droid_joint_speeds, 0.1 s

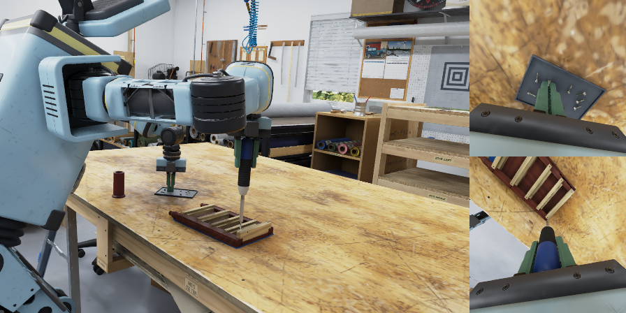R joints 122 79 -88 120 -84 97 -20, 401 -398 236, 0 0 -100, 87 -49 0, 32. L joints 111 25 -113 86 87 -65 -64, 526 133 15, 0 0 -100, 80 -60 0, 2. Torso joints 418. Base. Camera -310 -1119 447, 67 72 -19, 74 -67 6

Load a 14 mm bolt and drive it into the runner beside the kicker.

[-0.06, -0.07, -0.02, -0.02, -0.04, -0.06, 0.05, 1.00, 0.00, 0.00, 0.00, 0.00, 0.00, 0.00, 0.00, 0.97, 0.000, 0.000, 0.000, 0.00]
